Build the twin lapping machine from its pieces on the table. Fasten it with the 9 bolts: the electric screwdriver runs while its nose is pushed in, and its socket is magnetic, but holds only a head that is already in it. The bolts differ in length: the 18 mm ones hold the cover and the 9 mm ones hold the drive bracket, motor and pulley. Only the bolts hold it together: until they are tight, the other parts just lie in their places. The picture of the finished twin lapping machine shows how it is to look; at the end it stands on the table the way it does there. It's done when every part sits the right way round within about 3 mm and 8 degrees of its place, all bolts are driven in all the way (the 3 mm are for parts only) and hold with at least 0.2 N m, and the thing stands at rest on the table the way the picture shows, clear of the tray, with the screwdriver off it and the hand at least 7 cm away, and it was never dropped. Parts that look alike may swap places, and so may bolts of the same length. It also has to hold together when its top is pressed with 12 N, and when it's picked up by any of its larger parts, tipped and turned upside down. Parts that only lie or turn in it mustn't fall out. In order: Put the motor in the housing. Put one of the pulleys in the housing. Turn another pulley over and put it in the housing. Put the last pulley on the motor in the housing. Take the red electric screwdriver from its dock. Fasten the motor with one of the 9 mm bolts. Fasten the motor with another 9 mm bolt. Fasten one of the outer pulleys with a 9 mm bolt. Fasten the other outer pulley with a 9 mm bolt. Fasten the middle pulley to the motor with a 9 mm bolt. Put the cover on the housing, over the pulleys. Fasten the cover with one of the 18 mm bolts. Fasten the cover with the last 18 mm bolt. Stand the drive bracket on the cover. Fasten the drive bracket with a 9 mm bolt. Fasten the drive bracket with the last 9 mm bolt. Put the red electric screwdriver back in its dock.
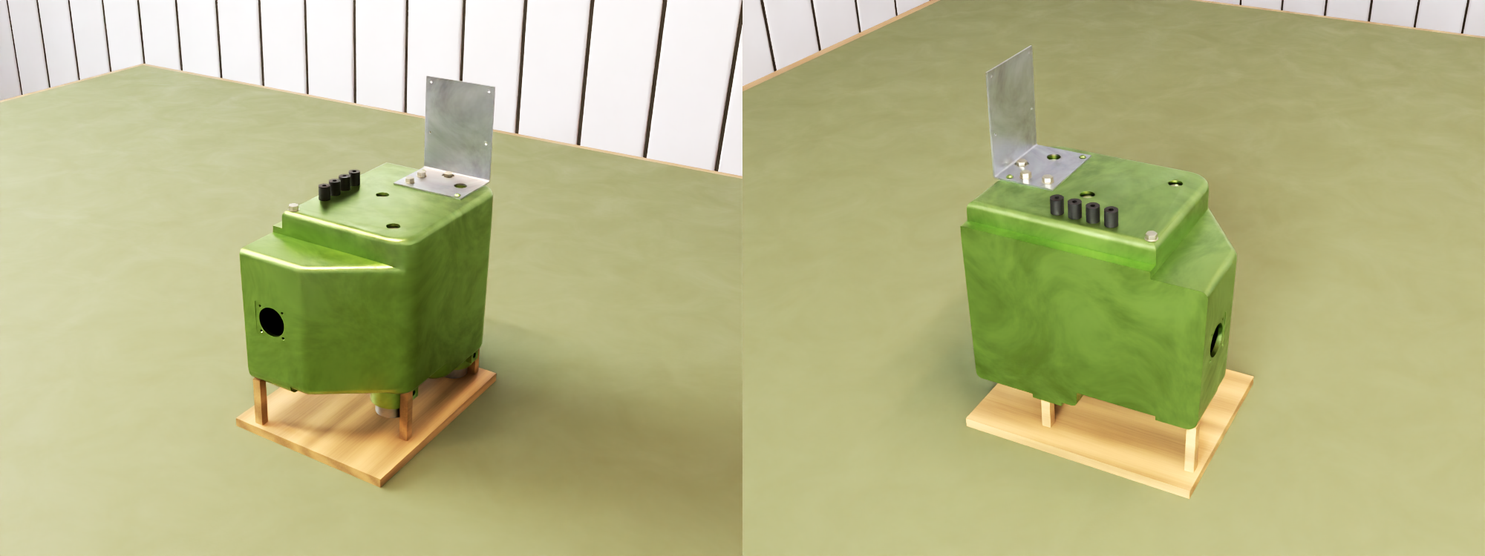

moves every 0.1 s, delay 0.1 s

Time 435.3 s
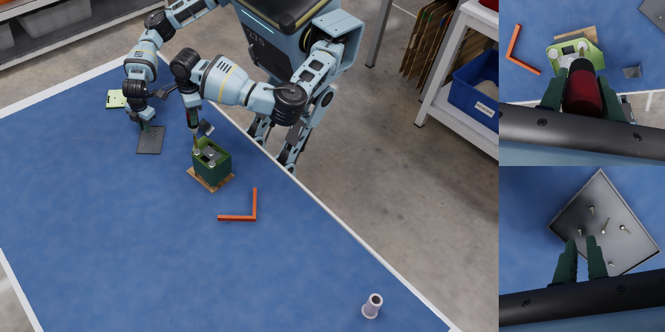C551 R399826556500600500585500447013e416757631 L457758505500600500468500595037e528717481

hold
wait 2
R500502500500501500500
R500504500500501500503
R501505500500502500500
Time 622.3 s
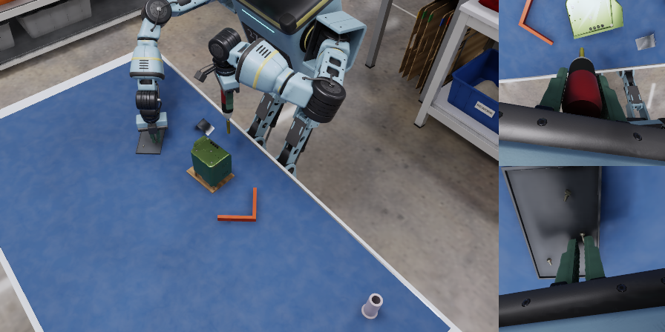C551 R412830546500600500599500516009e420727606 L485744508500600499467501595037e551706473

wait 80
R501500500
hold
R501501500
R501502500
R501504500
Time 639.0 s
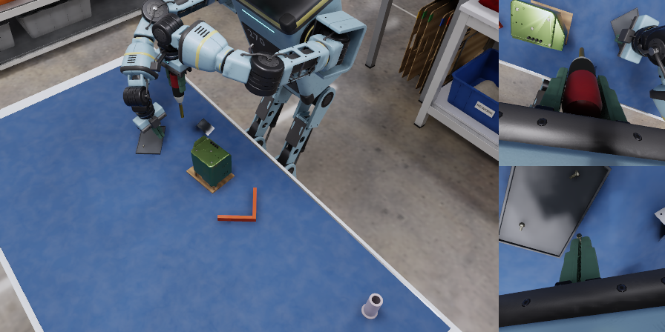C551 R418822545525597502572480566001e418732609 L444745528501600500425501566037e512703496

R506495499497483493500 L498499501500499500500
R506495498495484493500
R505496498493484493500
R505496498492485492500
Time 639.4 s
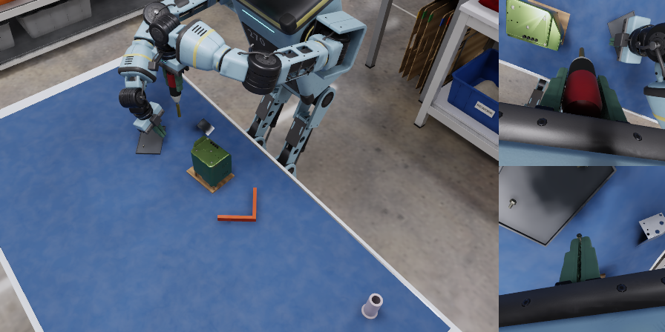C551 R421819544537593506548476585001e419735608 L442746529500600500422500563037e510703497

R505496498491486492500
R505495498490486492500
R505494497489486492500
R506495497490486492500
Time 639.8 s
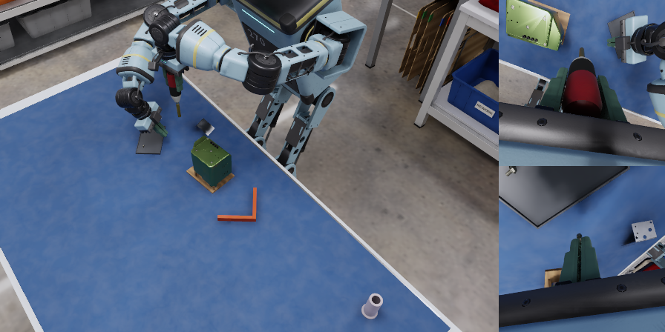C551 R423817543546589503525484595001e419738609 L442746529500600500422500563037e510703497

R505495497490487493500
R505494498490486493500
R505495499490486492500
R506495499490486492500
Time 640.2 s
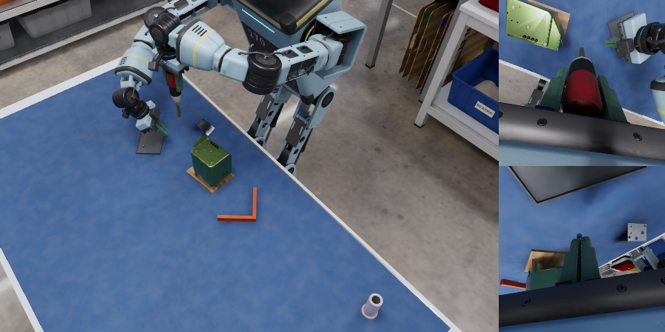C551 R425815542556583500504497600001e420741609 L442746529500600500422500563037e510703497

R506495498489486492500
R505495498489487493500
R505495498488488494500
R505494498486489495500
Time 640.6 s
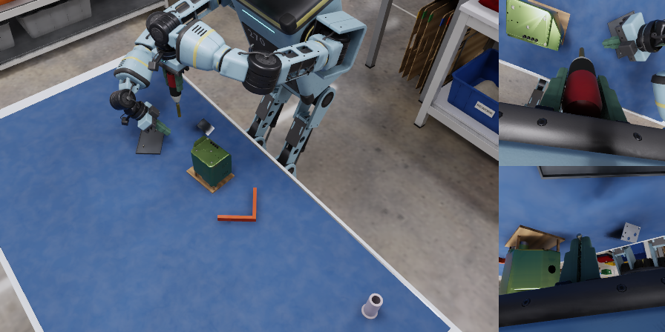C551 R427813542565576500484514598001e422744607 L442746529500600500422500563037e510703497

R505495498485491495500
R504495497484492496500
R504495497483492496500
R505494497483491496500
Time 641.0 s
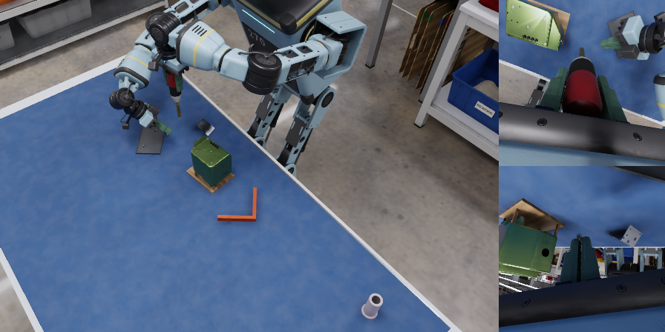C551 R429810541571570494472536589001e421746610 L442746529500600500422500563037e510703497

R504494497484492496500
R505494497484492496500
R505495497484491496500
R505495497484491496500
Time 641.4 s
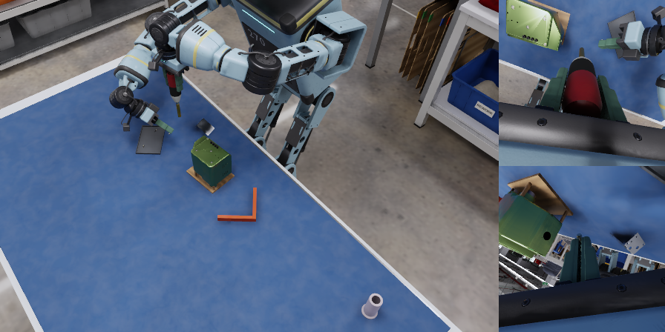C551 R431808540576563487464558573001e420749613 L442746529500600500422500563037e510703497

R504494497483492496500
R504494498483492496500
R504494498483493497500
R504494497483494498500
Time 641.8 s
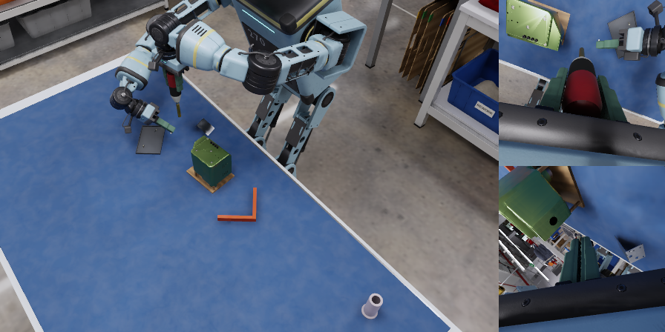C551 R432806539582555482460576551001e421752614 L442746529500600500422500563037e510703497

R504495497483495500500
R504495497482496501500
R504494497481497502500
R504495497481498502500
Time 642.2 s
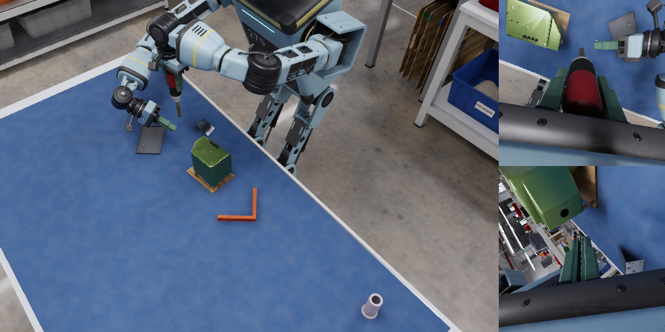C551 R434803537584548475458587526001e420754617 L442746529500600500422500563037e510703497

R504494497482498502500
R503494497482498502500
R504495497481498502500e498505511
R504495497481498502500
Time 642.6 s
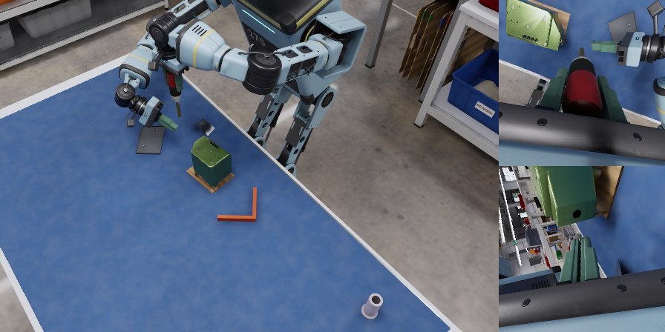C551 R436801536584543465454589500001e419757624 L442746529500600500422500563037e510703497

R504495497481498502500
R503495497481498502500
R503494498482498502500
R503494497482499504500
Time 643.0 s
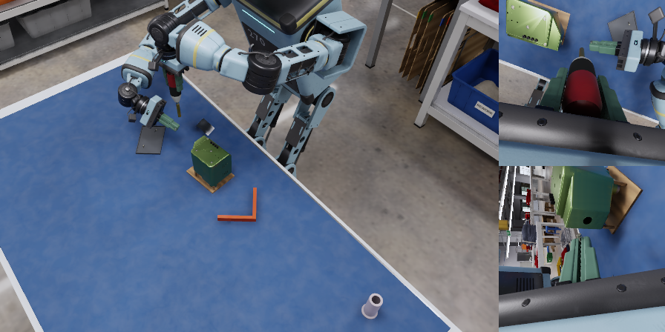C551 R437799535584534457452584473001e419761628 L442746529500600500422500563037e510703497

R503494497482500505500
R504495497483500507500
R504495497484501508500
R503495496484503509500
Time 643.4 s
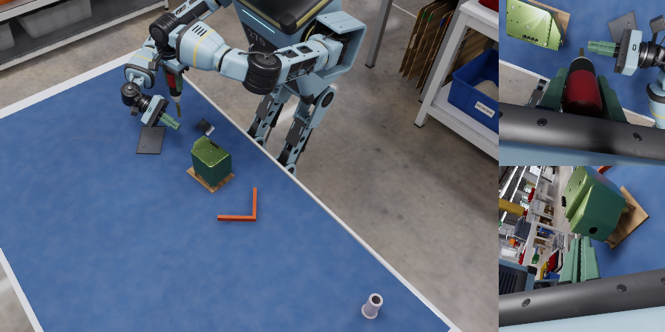C551 R439797533582528450447570452001e420764632 L442746529500600500422500563037e510703497

R503496496484503509500
R502495497484503509500
R502495497484503509500
R502495497484503510500
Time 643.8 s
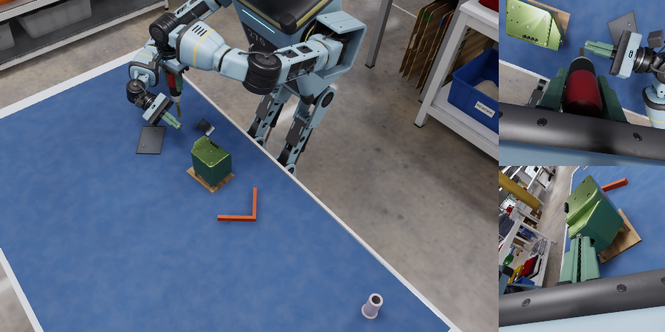C551 R440795532576525440437549440001e420768637 L442746529500600500422500563037e510703497

R503495498484503510500
R503495498484503509500
R502495497484502509500
R502494497484502509500
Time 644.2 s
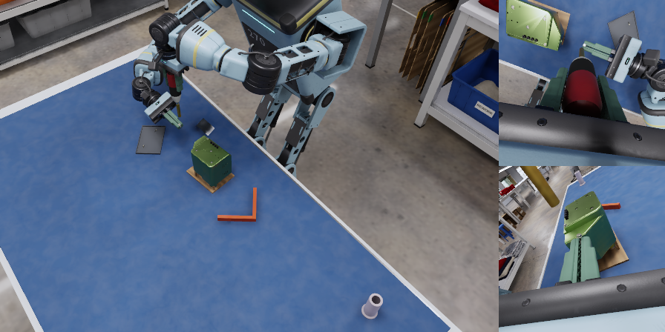C551 R441793531570520431428524434001e422772642 L442746529500600500422500563037e510703497

R503495497486502508500
R503497498490502505500
R501497499494501503500
R501499500497501502500
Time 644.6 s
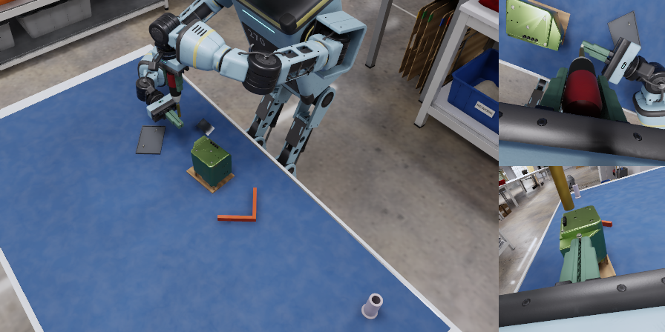C551 R442791529566513426425502434001e425776644 L442746529500600500422500563037e510703497

hold
R500500500500500500500
hold
hold
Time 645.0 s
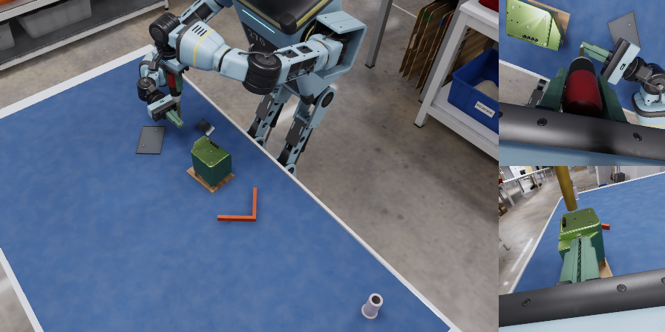C551 R442791529565512425425499434001e426777644 L442746529500600500422500563037e510703497

hold
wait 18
L500504500
L500511500
L500515500
